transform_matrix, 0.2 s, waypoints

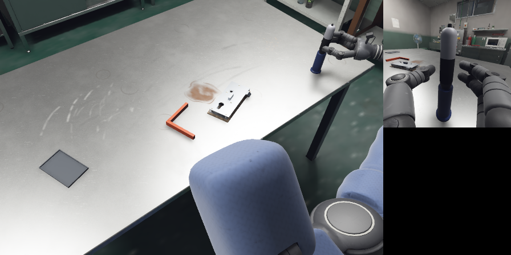R 785 -914 147, 69 72 1, 72 -69 1, 54, tips 0 -39 176, 15 37 178, -15 37 178. Base. Camera -23 142 997, 58 -30 -76, -46 -89 0
matrix: -0.013 0.723 0.691 0.785 -0.005 -0.691 0.723 -0.914 1.000 0.006 0.013 0.147; gripper: 0.054; thumb: 0.000 -0.039 0.176; index: 0.015 0.037 0.178; middle: -0.015 0.037 0.178
base: 0.000 0.000 0.000

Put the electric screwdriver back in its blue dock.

matrix: 0.000 0.727 0.687 0.774 -0.004 -0.687 0.727 -0.925 1.000 -0.002 0.003 0.148; middle: -0.015 0.038 0.178
